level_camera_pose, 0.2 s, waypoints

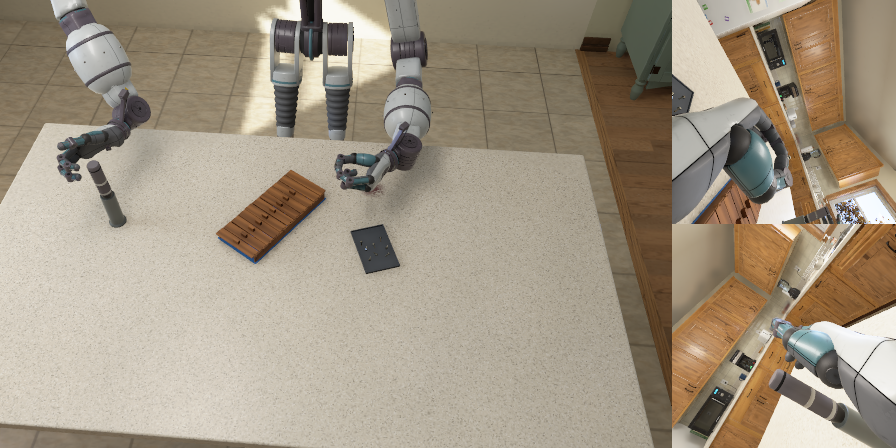R -606 1163 1120, 33 0 -94, -94 0 -33, 0, tips 83 118 98, 33 101 129, 7 105 137. L 4 1194 1164, -97 -24 -7, -5 -7 100, 0, tips 24 -49 133, 28 -64 135, 9 -54 86. Base. Camera 1376, 1 77 63, 100 -1 0
R348791530533500406406500467000t500500500i500500500m500500500 L501799541403476493495493600000t500500500i500500500m500500500 B500500500

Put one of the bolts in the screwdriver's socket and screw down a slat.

R352791525532500405405500468000t499500500 L501799541403477494495494600000t500499499i501502498
